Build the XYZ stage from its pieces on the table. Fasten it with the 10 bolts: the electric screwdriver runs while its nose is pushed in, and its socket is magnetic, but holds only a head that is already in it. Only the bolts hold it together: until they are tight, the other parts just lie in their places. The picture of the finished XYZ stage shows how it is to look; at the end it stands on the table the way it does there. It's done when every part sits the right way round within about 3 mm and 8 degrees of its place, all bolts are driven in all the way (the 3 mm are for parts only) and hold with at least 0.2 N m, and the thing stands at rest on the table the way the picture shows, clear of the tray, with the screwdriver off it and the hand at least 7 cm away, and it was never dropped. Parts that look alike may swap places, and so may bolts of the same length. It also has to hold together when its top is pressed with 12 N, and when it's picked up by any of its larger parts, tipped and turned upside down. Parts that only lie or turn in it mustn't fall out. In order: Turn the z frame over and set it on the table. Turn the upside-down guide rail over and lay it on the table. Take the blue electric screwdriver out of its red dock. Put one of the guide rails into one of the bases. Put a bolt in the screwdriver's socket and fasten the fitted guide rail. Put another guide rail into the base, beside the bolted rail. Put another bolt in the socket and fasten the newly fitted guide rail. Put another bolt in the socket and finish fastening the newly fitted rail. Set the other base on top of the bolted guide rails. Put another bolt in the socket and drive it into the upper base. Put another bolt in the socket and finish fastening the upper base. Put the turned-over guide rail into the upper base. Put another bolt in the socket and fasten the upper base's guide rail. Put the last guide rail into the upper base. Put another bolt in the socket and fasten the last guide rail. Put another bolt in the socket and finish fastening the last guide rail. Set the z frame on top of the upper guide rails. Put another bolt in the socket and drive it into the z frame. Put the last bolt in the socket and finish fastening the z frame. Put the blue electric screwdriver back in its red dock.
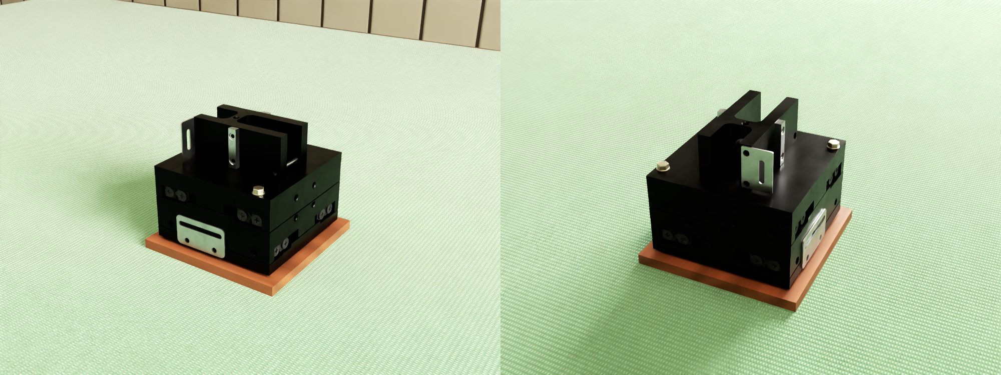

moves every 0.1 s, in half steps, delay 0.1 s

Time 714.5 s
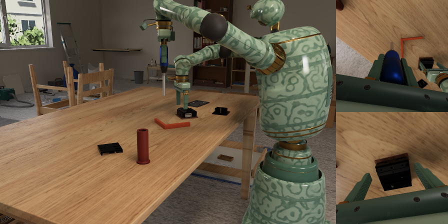C514 R516591640500600500469500595095e575522680 L494529572499600499494501600034e537495518

R503450501
R502466499
R500482500
hold
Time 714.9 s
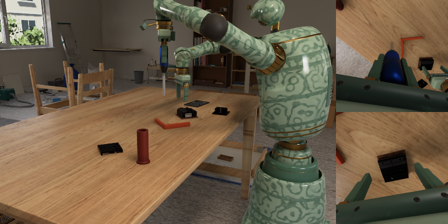C514 R516582640501600500469500595095e575516681 L494529572499600499494501600034e537495518

R502498499
hold
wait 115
R503500503500500500464
R508500510500502500500
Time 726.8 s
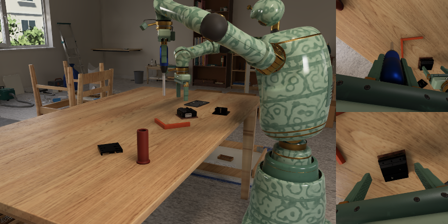C514 R516582640501600500469500595095e575516680 L494529572499600499494501600034e537495518

R515500524500502500460
R520500540500504500460
R529502558500504500460
R538502571500506500500
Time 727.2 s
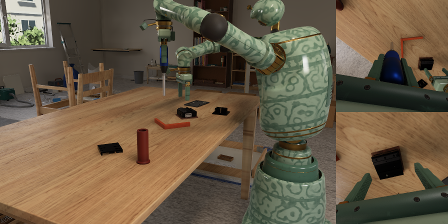C514 R519583646500600500471500596094e577515686 L494529572499600499494501600034e537495518

R545504580500506500460
R548504583499506498460
R549504585499506498470
R547504585500506500500
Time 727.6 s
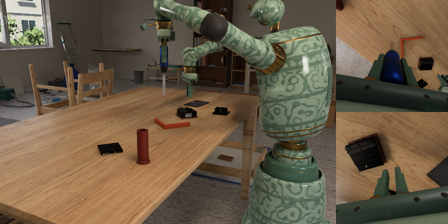C514 R528584663500600500475500597010e584513703 L494529572499600499494501600034e537495518

R548504587500506500500
R550506588499506498500
R551506590501508497500
R550506588
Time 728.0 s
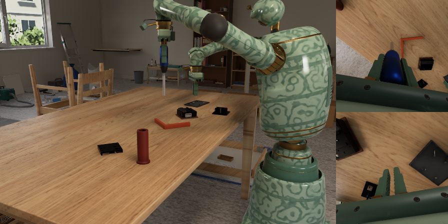C514 R538585681500600500479501598010e595512719 L494529572499600499494501600034e537495518

R548504587500506500500
R548504587500508500500
R548506587500508500500
R547506585501506497500
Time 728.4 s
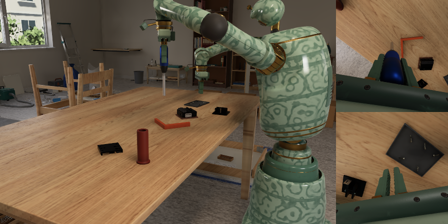C514 R548586700500600500484500599010e608512731 L494529572499600499494501600034e537495518

R542508578501506497500
R536514566
R528520550500504500500
R518524532
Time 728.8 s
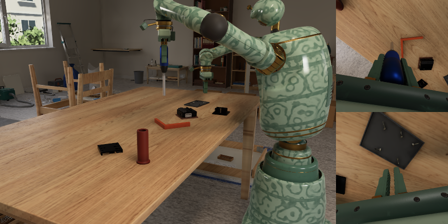C514 R556589715501600500488500599010e620513738 L494529572499600499494501600034e537495518

R510524518
R505518507
R503508501
hold
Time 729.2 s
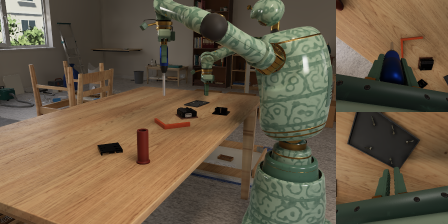C514 R558593718501600500489501599010e623516739 L494529572499600499494501600034e537495518

R502500499
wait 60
R500500500
R497504499
R495510498
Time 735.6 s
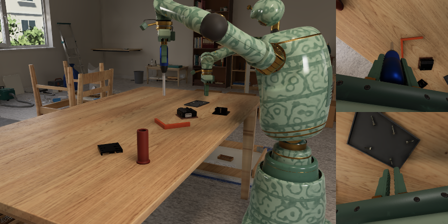C514 R558594718501600500489500599010e623516739 L494529572499600499494501600034e537495518

R489516498500502500500
R485522499
R484526497501502502500
R487526498
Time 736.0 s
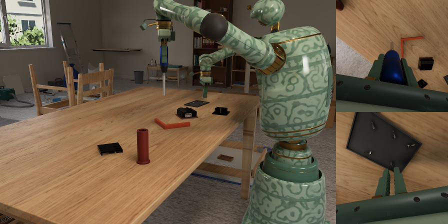C514 R555597718501600500489501599010e620518738 L494529572499600499494501600034e537495518

R493526498
R497526499
R500522500
R502514499
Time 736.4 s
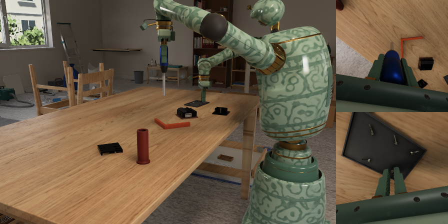C514 R553603718500600500490500600010e618521737 L494529572499600499494501600034e537495518

R502508499
hold
R500500500
R500500500500500500497
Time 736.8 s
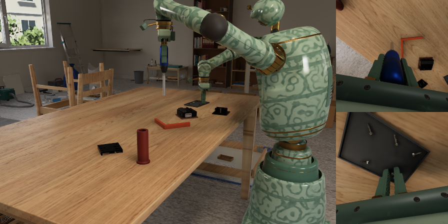C514 R553605718500600500490500600010e617523737 L494529572499600499494501600034e537495518

hold
hold
R502498499500500500497
hold
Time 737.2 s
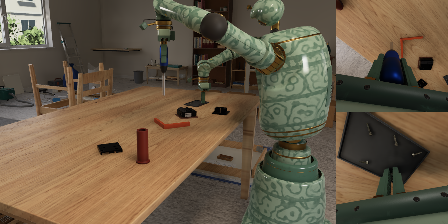C514 R553605718500600500490500600006e617523737 L494529572499600499494501600034e537495518

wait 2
R501498502
R497498503
R496498506
R493500505
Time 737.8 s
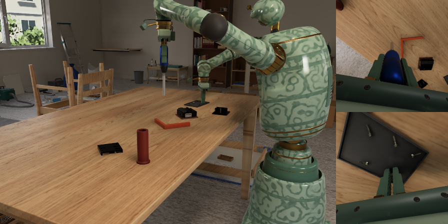C514 R553605718500600500490500600006e617523737 L494529572499600499494501600034e537495518

R491500505
R492498507
R494498506
R494498506500500500504
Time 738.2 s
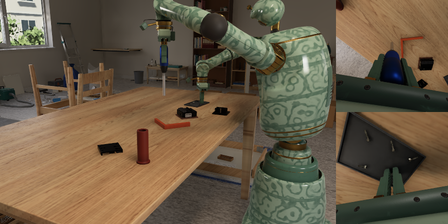C514 R551605719501600500490500600006e616523736 L494529572499600499494501600034e537495518

hold
hold
R504498499
R506498500
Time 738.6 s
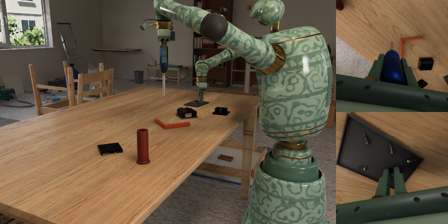C514 R550605720501600500490500600010e615523736 L494529572499600499494501600034e537495518

R509498501
R511500500
R511500500
R513500500
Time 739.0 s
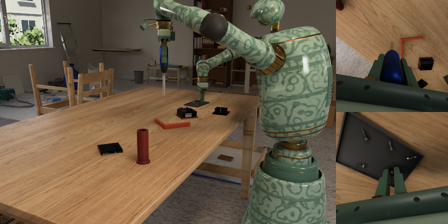C514 R552605720501600500490500600010e616523737 L494529572499600499494501600034e537495518

R513498500
R513500500
R509500501
R506502500
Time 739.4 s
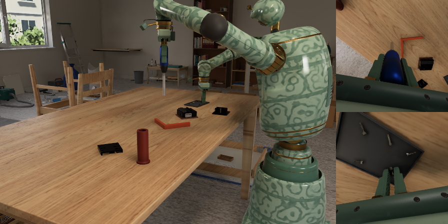C514 R554605720500600500490500600010e618523738 L494529572499600499494501600034e537495518

hold
hold
R504500501500500500497
hold
hold
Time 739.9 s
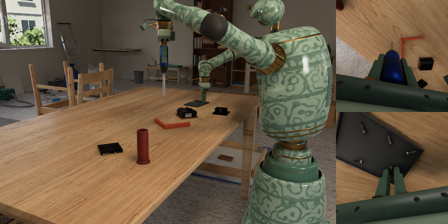C514 R554605720500600500490500600004e619523738 L494529572499600499494501600034e537495518

R500500500500500500497
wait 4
R500500500500500500505
hold
hold
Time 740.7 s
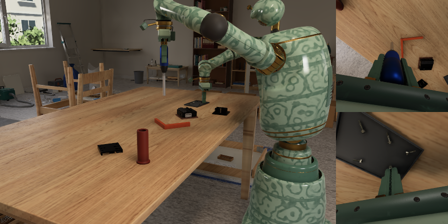C514 R554605720500600500490500600002e619523738 L494529572499600499494501600034e537495518

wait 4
R502500499
hold
hold
L502498506502500499500
R502496499 L506500517503500497500
R501486497 L511506537506500494500
R499472498 L515510556509500488500
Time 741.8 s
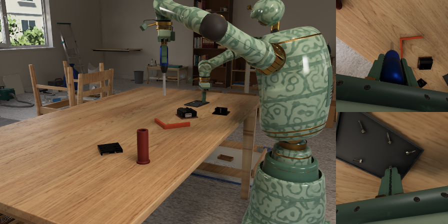C514 R554605720500600500490500600002e619523738 L494529574500600500494500600034e537495519

R497460491497498503500 L520514576512500485500
R492454477494494506500 L522516592515500482500
R485454457490488514500 L524518600517500481500
R479456435485484522500 L525518601517500481500
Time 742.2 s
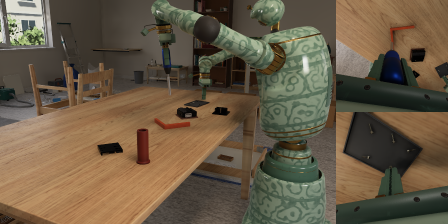C514 R554598718498600498488502599002e621520738 L498533589510599508493492599034e532497527

R477462417482480527500 L527522601519500481500
R472466404480476533500e510506503 L528520603518500479500
R470468398480474534500 L527520601516500479500
R470464396481474536500 L528516603518500479500
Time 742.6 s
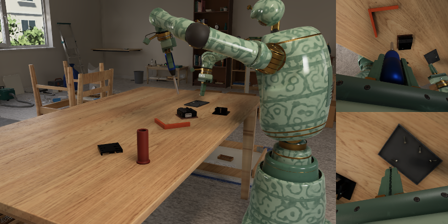C514 R548590702481597485473509596002e623520739 L503538610524595520492482598034e525502538

R472464397482476538500 L525516595517500481500
R471464400482476540500 L522514581514500485500
R469464399485478541500 L517510562511498488500
R468464397485478541500 L514506540508498493500
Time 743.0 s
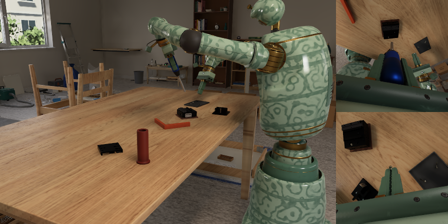C514 R542583681461587469454511588002e622523739 L507541629537588530489473596034e521507551

R467468401486480539500e471524489 L507502521507500495500
R469476411489484536500
R470492426492490526500 L501498502
R468506439496494518500
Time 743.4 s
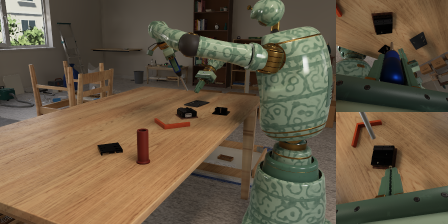C514 R535577662445571456440504580002e616528737 L509543635540585533487469594034e520511554

R471518455498496511500
R475524471
R481522481
R487514488
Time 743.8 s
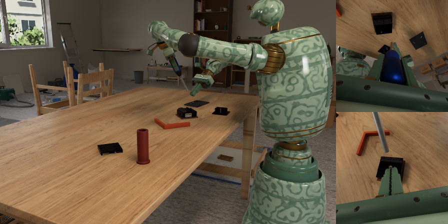C514 R529580652441565452438501578002e609535732 L509543635540585533487469594034e520510555

hold
R499500498
hold
R502500499
hold
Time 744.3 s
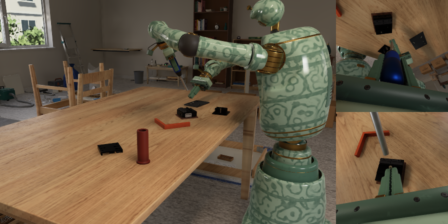C514 R527582650440564452438500578002e607536730 L509543635540585533487469594034e520510555

hold
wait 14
R499492498
R497484497
R496478495
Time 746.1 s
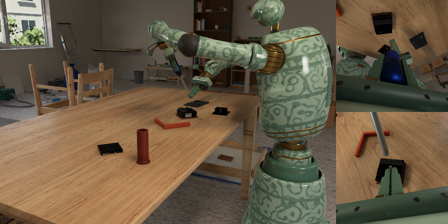C514 R527582650440564452438500578002e607536730 L509543635540585533487469594034e520511555

R494476494
R493476492
R492478490
R493480492
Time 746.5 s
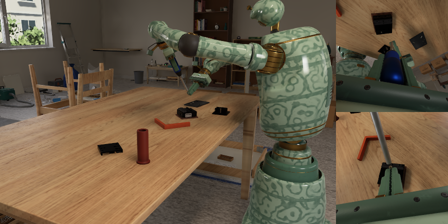C514 R526577649441565452438500578002e606534730 L509543635540585533487469594034e520510555

R494482496e492484494
R494484496
R495484493
R496486495
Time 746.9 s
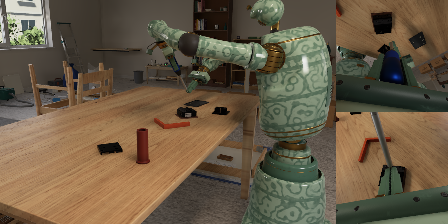C514 R525575648441565453438501578002e604531729 L509542635540585534487469594034e521510554

hold
R497490497
hold
R501496497
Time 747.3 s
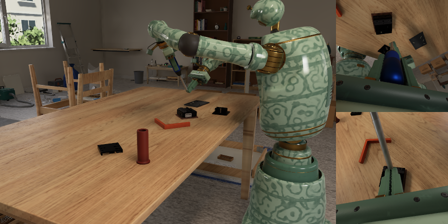C514 R524574648441565453438501578002e604531728 L509542635540585534487469594034e521510554

R504498501 L504502501
R504502501
R504502501
R504502501
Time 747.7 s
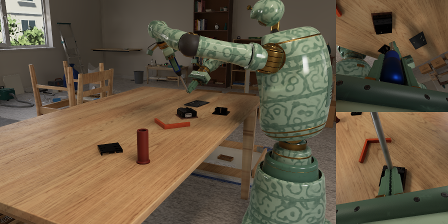C514 R524575648440565452438500578002e604531729 L509543635540585534487469594034e521510554

hold
hold
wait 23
R502500499500500500514
R502500499500500500510
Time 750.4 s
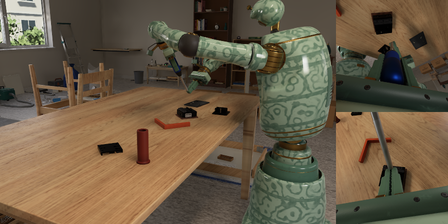C514 R525575648440564452438500578002e604532729 L509543635540585534487469594034e520511555

hold
hold
hold
R503494503
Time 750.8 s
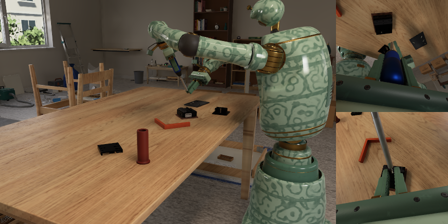C514 R525575648440564452438500578012e605532729 L509543635540585533487469594034e521510554

R508490506
R515484512502500499500
R520480521503500497500
R526478533509500488500
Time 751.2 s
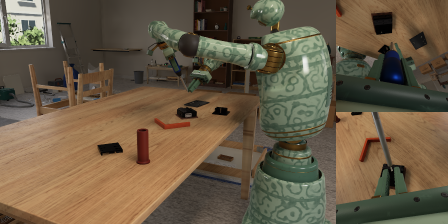C514 R527573650441565453438500578012e606531730 L509543635540585533487469594034e521510555

R532482548517500477500
R536484566528500465500 L504498501497500503500
R539488580537500453500 L508502504493500509500
R541488592544500444500 L513506508488500515500
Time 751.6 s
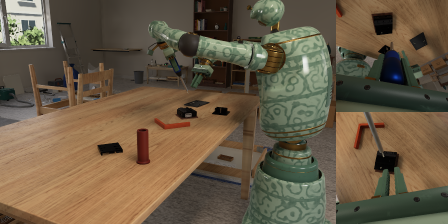C514 R533570662454581464438500578012e609520733 L509543635539586532488470595034e521510555

R541490592545498442500 L518508509486500520500
R538490584543500447500 L519508510481500524500
R532490572535500456500 L521508512478500527500
R522492550525500470500 L524510515476500529500
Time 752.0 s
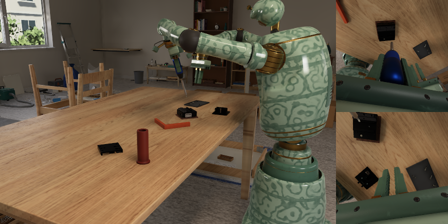C514 R541568680489599491438500578012e606504727 L513545638525595521491481598034e521506558

R514494529517500481500 L524510515478500529500
R507496514509500490500 L521512512480500526500
L518514509482500521500
L513516508486500515500
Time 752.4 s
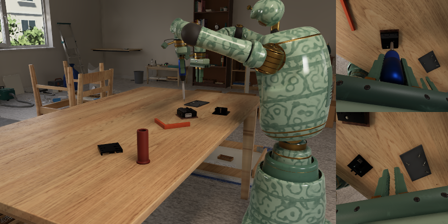C514 R543567685500600500438500578012e603499723 L517549640505600506494495600034e523501565

L510518505493500509500
L507522502
L504522499
L502514499
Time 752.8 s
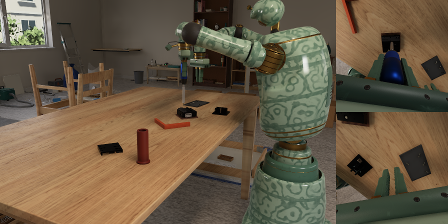C514 R543567685501600500438500578012e603499723 L519553642499600501494499600034e524500569

L502506499
L502500499
hold
hold
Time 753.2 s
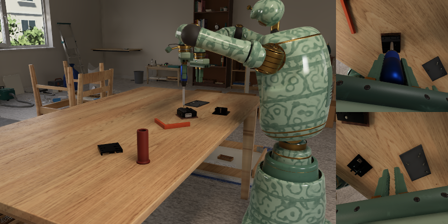C514 R543567685501600500438500578012e603499723 L519555641499600501494499600034e523502569

hold
hold
L502496499499500503500
hold
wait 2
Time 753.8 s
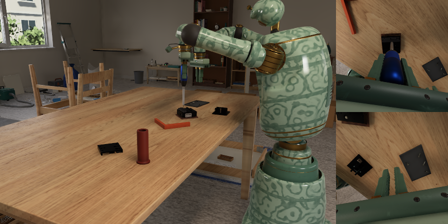C514 R543567685501600500438500578012e603499723 L519555642498600500494500600034e523501569

hold
hold
hold
hold
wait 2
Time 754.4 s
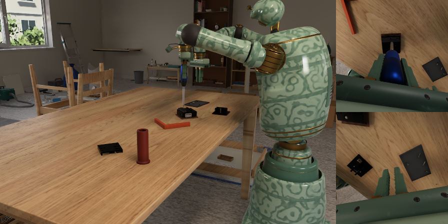C514 R543567685501600500438500578012e603499723 L519555641498600500494500600034e523501569

hold
hold
hold
hold
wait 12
